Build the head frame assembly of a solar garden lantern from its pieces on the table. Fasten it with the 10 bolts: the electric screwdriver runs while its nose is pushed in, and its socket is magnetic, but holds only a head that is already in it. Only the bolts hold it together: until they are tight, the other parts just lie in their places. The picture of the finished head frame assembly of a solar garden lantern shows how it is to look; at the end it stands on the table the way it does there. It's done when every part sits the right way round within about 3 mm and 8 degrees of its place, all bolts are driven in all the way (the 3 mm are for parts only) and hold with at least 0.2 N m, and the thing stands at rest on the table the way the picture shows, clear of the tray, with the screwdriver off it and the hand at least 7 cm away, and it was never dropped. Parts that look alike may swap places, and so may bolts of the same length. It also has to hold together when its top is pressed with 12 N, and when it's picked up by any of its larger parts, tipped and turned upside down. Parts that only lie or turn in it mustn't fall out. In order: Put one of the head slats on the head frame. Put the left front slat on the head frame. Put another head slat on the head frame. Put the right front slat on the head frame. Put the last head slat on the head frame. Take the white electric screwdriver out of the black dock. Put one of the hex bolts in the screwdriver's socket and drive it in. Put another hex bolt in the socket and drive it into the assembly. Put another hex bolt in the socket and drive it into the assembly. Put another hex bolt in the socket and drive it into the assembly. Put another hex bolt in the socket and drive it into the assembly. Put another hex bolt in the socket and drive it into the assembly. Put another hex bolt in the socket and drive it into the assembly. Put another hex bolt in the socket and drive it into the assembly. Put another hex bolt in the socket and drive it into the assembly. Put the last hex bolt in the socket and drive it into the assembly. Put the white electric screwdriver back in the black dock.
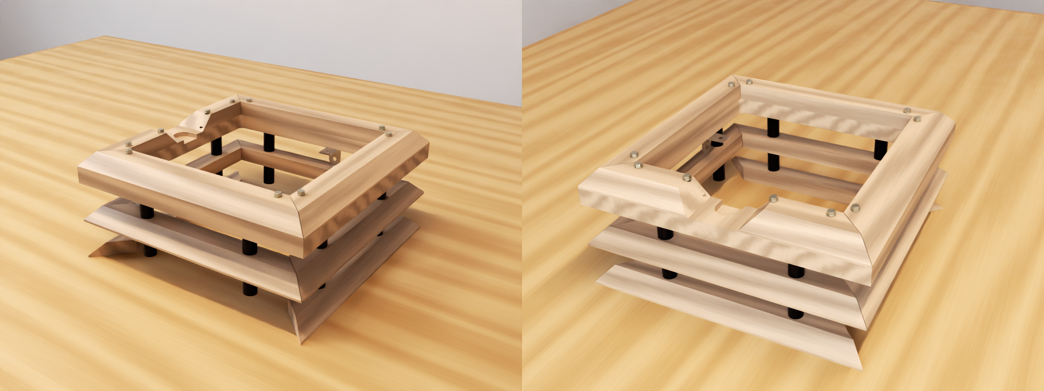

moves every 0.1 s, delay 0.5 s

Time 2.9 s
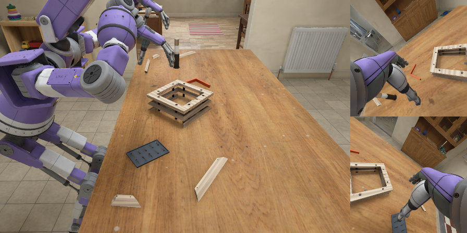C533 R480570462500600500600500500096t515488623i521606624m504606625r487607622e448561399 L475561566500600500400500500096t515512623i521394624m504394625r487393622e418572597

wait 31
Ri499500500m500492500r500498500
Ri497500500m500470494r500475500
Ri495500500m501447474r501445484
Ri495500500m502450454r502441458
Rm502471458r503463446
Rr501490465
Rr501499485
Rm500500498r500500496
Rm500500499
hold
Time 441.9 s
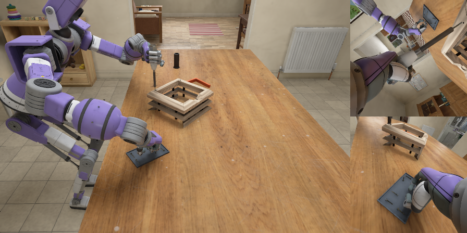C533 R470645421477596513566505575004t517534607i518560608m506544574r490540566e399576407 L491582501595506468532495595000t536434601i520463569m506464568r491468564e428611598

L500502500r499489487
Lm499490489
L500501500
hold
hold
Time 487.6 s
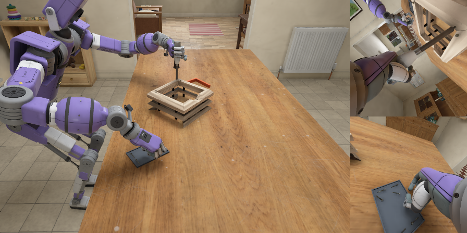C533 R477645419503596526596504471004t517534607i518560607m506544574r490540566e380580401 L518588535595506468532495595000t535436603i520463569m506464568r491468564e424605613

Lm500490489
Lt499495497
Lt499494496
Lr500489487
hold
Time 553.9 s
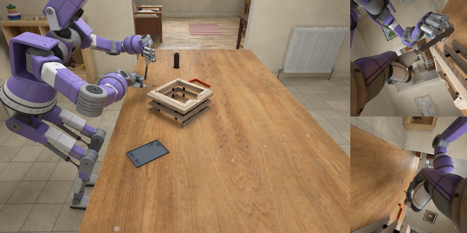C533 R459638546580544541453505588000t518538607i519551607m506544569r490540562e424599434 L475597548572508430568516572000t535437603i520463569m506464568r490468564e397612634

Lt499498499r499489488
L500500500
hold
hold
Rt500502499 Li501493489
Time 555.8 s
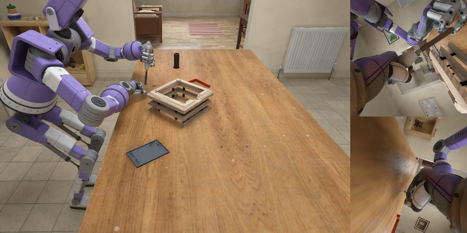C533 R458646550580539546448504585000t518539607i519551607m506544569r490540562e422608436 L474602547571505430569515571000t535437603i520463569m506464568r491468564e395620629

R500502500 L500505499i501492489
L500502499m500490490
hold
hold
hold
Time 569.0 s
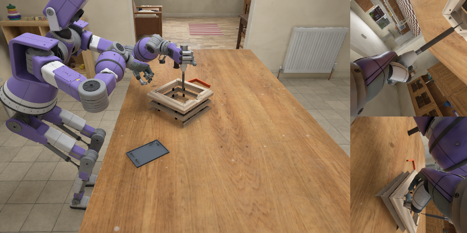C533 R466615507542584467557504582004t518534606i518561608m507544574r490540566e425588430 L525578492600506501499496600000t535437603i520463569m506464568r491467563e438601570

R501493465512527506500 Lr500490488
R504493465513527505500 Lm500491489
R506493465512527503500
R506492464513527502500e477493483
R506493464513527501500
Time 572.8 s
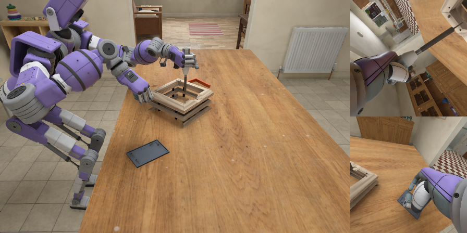C533 R468602446512596524580505440004t518534606i518561608m507544574r490540566e388580403 L526580491600506503498496600000t535437603i520463569m505464568r491467563e437602569

L511502496m500490490
L508502497r499490488e502490498
L504502498
L502501499e502494502
L500503499m501490490e502495503
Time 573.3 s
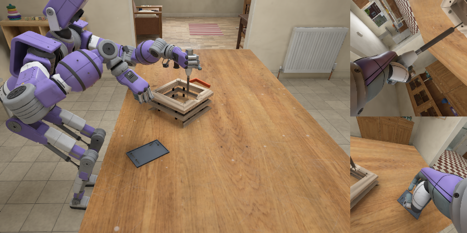C533 R468602446512597523580505440004t518534606i518561608m507544574r490540566e388580403 L531581490600506503498495600000t535437603i520463569m505464568r491467563e438599566

L500502500
L499502500
hold
L500501500
hold
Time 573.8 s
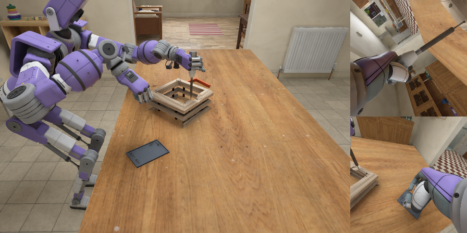C533 R468602446512597523580505440004t518534606i518561608m507544574r490540566e388580403 L533583488600506503498495600000t535437603i520463569m505464568r491467563e439596566

hold
hold
hold
Lm500491490
hold
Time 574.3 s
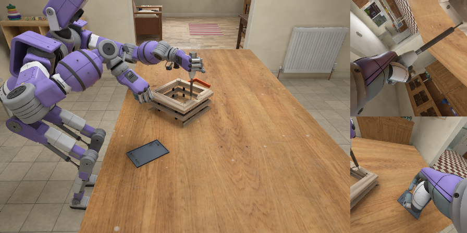C533 R468602446512596524580505440004t518534606i518561608m507544574r490540566e388580403 L533584488600506503498495600000t535437603i520463569m506464568r491467563e439596566

hold
hold
hold
Lm499491490r498490488
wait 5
L500500500r499489489
L500502500m501491490
L499504500r500489489
L499505500
L500505500
L500504500
L500503500
L500502500r499490488
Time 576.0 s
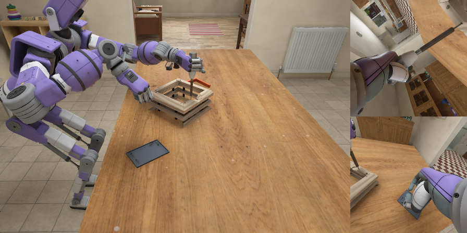C533 R468602446512596524580505440004t518534606i518561608m507544574r490540566e388579403 L533584488600506503498495600000t535437603i520463569m505464568r490467563e439597566

L500502500
L501503499
L501504500
L501506500
L501506500
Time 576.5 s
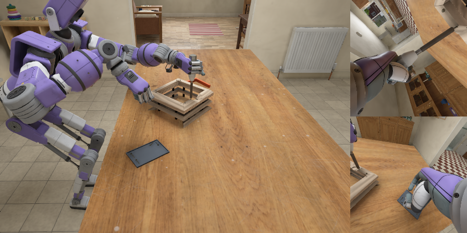C533 R468602446512596524580505440004t518534606i518561608m507544574r490540566e388579403 L533587488600506503498495600000t535437603i520463569m506464568r491467564e438598566

Lm500491489
Lt499498498
Lt499497498
Lt499498499
hold
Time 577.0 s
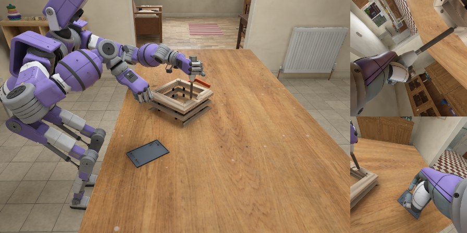C533 R468602446512596523580505440004t518534606i518561608m507544574r490540566e388579403 L534588488600507502498496600000t535437603i520463569m506464568r491467563e438598565

Lm500490490
hold
L501505500
hold
hold
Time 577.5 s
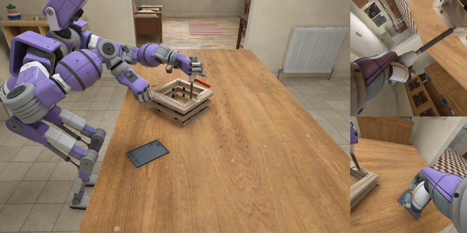C533 R468602446512596523580505440004t518534606i518561608m507544574r490540566e388579403 L534588488600507502498495600000t535436603i520463569m506464568r491467563e438598565

hold
Lt499497498
hold
Lt499498499
hold
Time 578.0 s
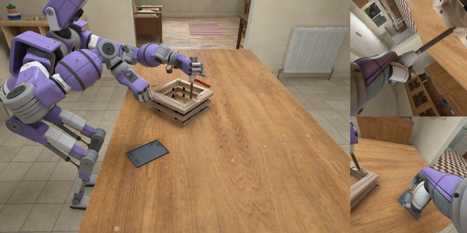C533 R468602446512596523580505440004t518534606i518561608m507544574r490540566e388579403 L534588488600507502498495600000t535437603i520463569m505464568r491467563e438598565

L500505500r499490488
Li502493489
hold
hold
hold
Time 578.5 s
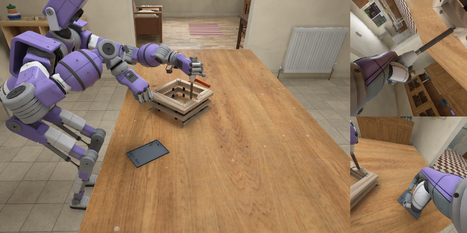C533 R468602446512596523580505440004t518534606i518561608m507544574r490540566e388579403 L534588488600507502498495600000t535436603i520463569m505464568r491467563e438598565

L501505500
hold
L500505500
hold
hold
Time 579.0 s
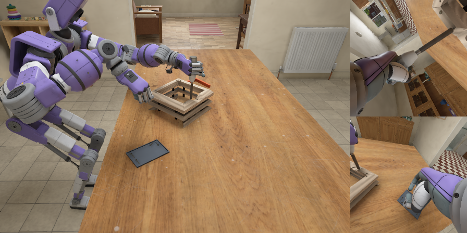C533 R468602446512596523580505440004t518534606i518561608m507544574r490540566e388579403 L534588488600507502498495600000t535437603i520463569m505464568r491467563e438598565

hold
Li501492490
L501505500
hold
hold
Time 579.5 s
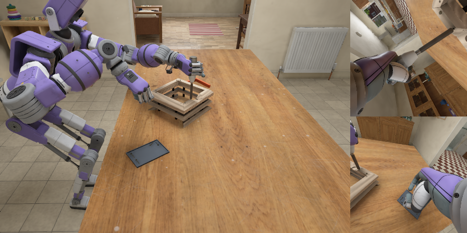C533 R468602446512596523580505440004t518534606i518561608m507544574r490540566e388579403 L534588488600507502498495600000t535437603i520463569m505464568r491467563e438598565

L500505500
hold
hold
hold
hold
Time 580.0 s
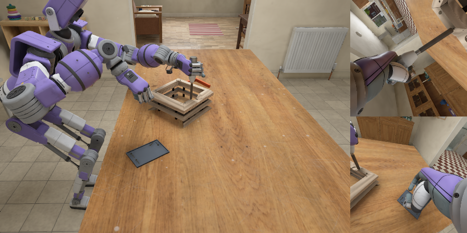C533 R468602446512596523580505440004t518534606i518561608m507544574r490540566e388579403 L534589488600507502498495600000t535437603i520463569m505464568r491467563e438598565

L501505500
Lr499489489
hold
L500505500
hold
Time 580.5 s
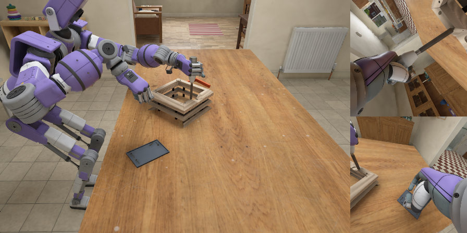C533 R468602446512596523580505440004t518534606i518561608m507544574r490540566e388579403 L534589488600507502498495600000t535437603i520463569m505464568r491467563e438598565

hold
hold
hold
L501505500
hold
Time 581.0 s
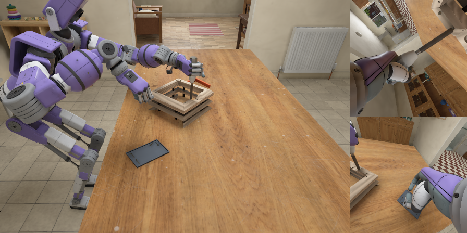C533 R468602446512596523580505440004t518534606i518561608m507544574r490540566e388579403 L534589488600507502498495600000t535437603i520463569m505464568r491467563e438598565

L500505500
L500505500
hold
hold
Lr499490488
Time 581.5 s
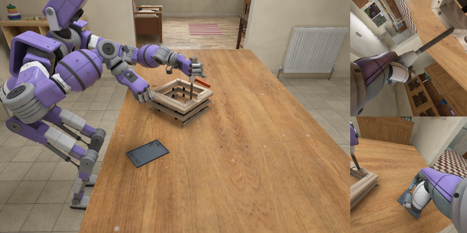C533 R468602446512596523580505440004t518534606i518561608m507544574r490540566e388579403 L534589488600507502498496600000t535437603i520463569m505464568r491467563e438598565

hold
L501506500
hold
L500505500m500490491
L500505500
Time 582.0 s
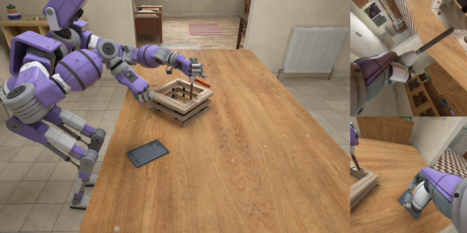C533 R468602446512596523580505440004t518534606i518561608m507544574r490540566e388579403 L534589488600507502498495600000t535437603i520463569m505464568r491467563e438598565

Li501493489
hold
Lm500490490
hold
hold
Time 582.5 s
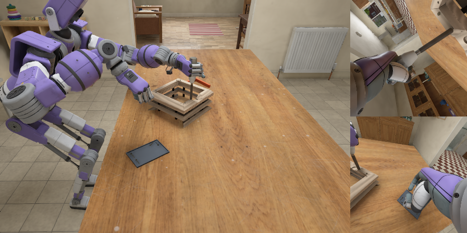C533 R468602446512596523580505440004t518534606i518561608m507544574r490540566e388579403 L534589488600507502498495600000t535437603i520463569m505464568r491467563e438599565

L501506500
hold
hold
hold
Lr500489489
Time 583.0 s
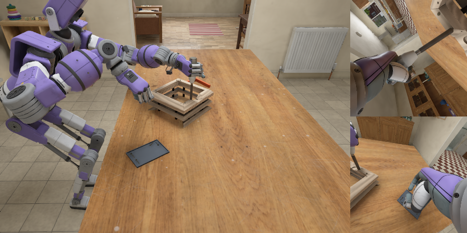C533 R468602446512596523580505440004t518534606i518561608m507544574r490540566e388579403 L534589488600507502498495600000t535437603i520463569m505464568r491467563e438599565

L500505500
hold
hold
hold
Lm501490490
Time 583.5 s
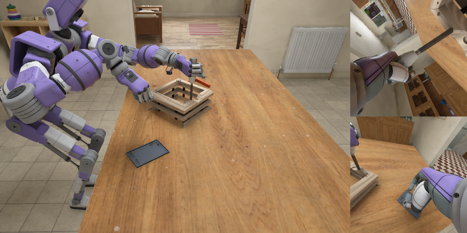C533 R468602446512596523580505440004t518534606i518561608m507544574r490540566e388579403 L534590488600507502498495600000t535437603i520463568m505464568r491468563e438599565

hold
Li502492490
hold
hold
hold
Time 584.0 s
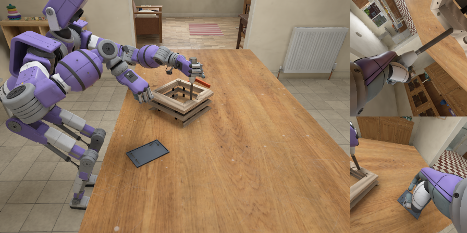C533 R468602446512596523580505440004t518534606i518561608m507544574r490540566e388579403 L534590488600507502498495600000t535437603i520463568m505464568r491467563e438599565

Lr499490488
Li501492490
Lm500490490
L500503500500499500500e499501501
L500502501500498500500e500500501
L499500501500497499500e499501500
L499498501499496499500e499501500
L498497501500497500500
L498495500500498500500e501496501
L499493500
L499493500e502493502
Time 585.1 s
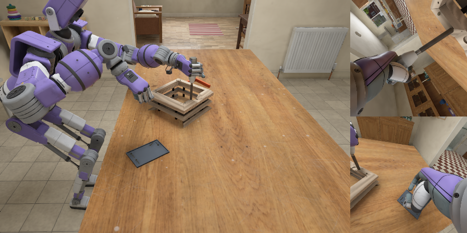C533 R468602446512596523580505440004t518534606i518561608m507544574r490540566e388579403 L534589489600507504496495600000t535437603i520463569m506464568r491467563e438598566

hold
Lm499491490
hold
Lr498490489
hold
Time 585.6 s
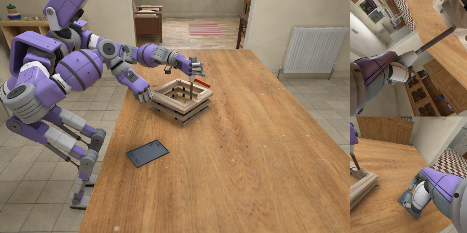C533 R468602446512596524580505440004t518534606i518561608m507544574r490540566e388579403 L533587489600506508492496600000t535437603i520463569m506464568r491467563e439596566

hold
Li501493489
hold
Lm501491490
Lr500490489
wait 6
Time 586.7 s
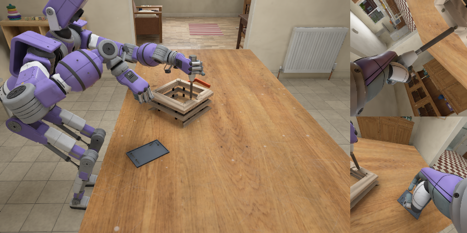C533 R468602446512596524580505440004t518534606i518561608m507544574r490540566e388579403 L533587489600506508492496600000t535437603i520463569m505464568r491467563e439596566

Lr499490488
hold
hold
Lm500491490
hold
hold
hold
hold
hold
Lm499491489
hold
hold
hold
hold
Lm500490490
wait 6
Lm501490490
hold
hold
hold
R500502500 L500498500
R500505500 L500496500
R500507500 L498491502
R499507500 L495486505m500490490
R499510500 L492480511500501500500
R499514501 L489475516500503501500
R500516501 L485469522500503501500
R500518501 L481464526500503501500
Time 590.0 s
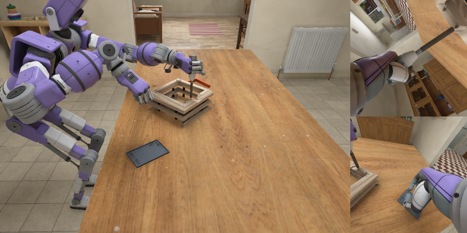C533 R468605446512597523580505440004t518534606i518561608m507544574r490540566e388580402 L533584490600506508492496600000t535437603i520463569m506464568r491467563e439595567

R500519501 L480465528500504501500e499480538
R499522501 L481467530499504501500m499490490
R499523501 L480470531499504501500
R500524501 L478472533500504500500
R500523501 L478477534500504500500
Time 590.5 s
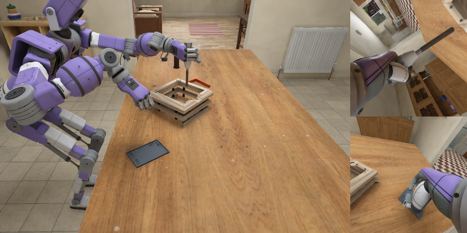C533 R468613446512597523580505440004t518534606i518561608m507544574r490540566e386581402 L525569500600506503497495600000t535437603i520463569m506464568r491467563e441589580

R500524501 L477481537500505501500i501492490
R500524500 L475490538500505501500
R500523500 L474498538500505501500e475496544
R499521500 L474507538499505501500m500490490
R499518500 L475513538499505501500
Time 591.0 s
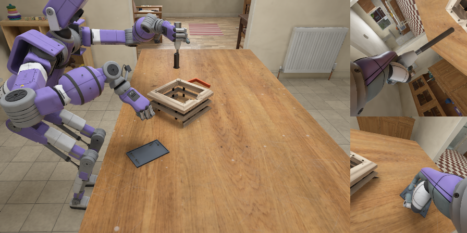C533 R468624447512596524580505441004t518534606i518561608m507544574r490540566e384583402 L515556515600506496504496600000t535437603i520463569m505464568r491467563e437581600

R500517500 L477521536500505501500
R500516500 L478525534500504501500m501490490r498490489
R500513501 L479530532500504501500
R500509501 L479531531500504501500
R500507501 L481530528500504501500
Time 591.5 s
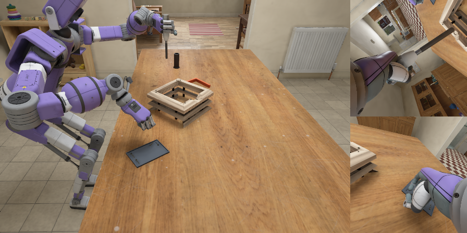C533 R468635447511596524580505441004t518534606i518561608m507544574r490540566e384585402 L502557535599506487513496599000t535437603i520463569m505464568r491467563e424581623

R500506500 L483526523500503501500
R500504500 L488519516500502501500r499490489
L493512510500502501500
L497506505
L499502502
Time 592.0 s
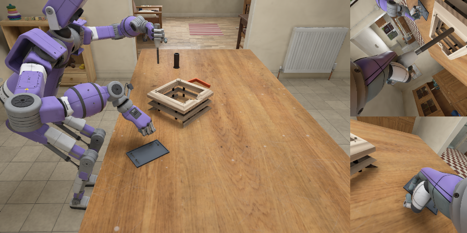C533 R468642447512597523580505440004t518534606i518561608m507544574r490540566e384588403 L491572551598506479521496598000t535437603i520463569m506464568r490467563e404584640

Li502493490r500490489
hold
Lm500491490
hold
hold
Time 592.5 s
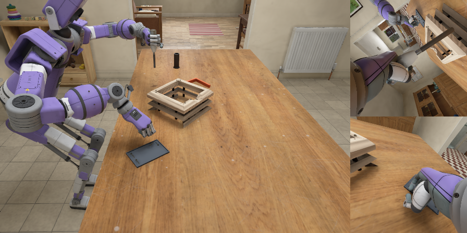C533 R468643447512597524580505440004t518534606i518561608m507544574r490540566e384588403 L487578556597506477524496597000t535437603i520463569m506464568r491467563e396583644

Lm499490490 B500498500
B500492500
B499484500
Li501493489 B499476500
Lr499490489 B499473500
B499473500
B499477500
B499485500
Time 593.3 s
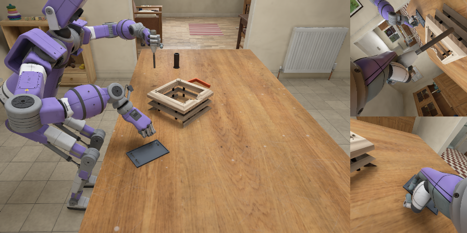C533 R468643445512597523580505440004t518534606i518561608m507544574r490540566e384588399 L487578554597507477524497597000t535437603i520463569m505464568r491467563e396583641

B500494500
hold
R500500501500500500500 Lm500491490
R500500500
Li501492490
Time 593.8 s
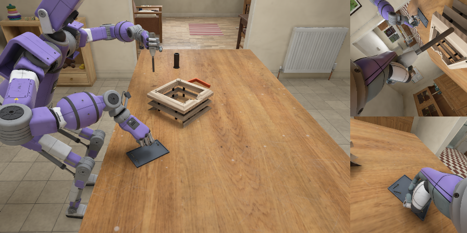C533 R468643431512596524580505440004t518534606i518561608m507544574r490540566e383588387 L486578540597507477524496597000t535437603i520463568m505464568r491467563e396583628

hold
hold
Lm501490490
hold
hold
